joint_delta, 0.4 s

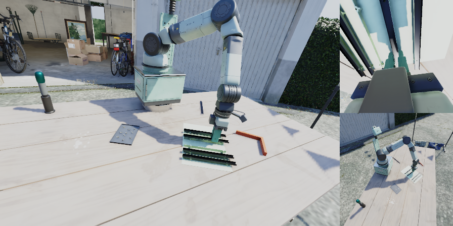R joints -37 61 -26 103 51 29 98, 450 110 34, 0 -1 -100, -85 52 0, 13. Camera 861 -373 451, -77 43 -47, 43 90 11

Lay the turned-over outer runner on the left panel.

R503504504498502497498496
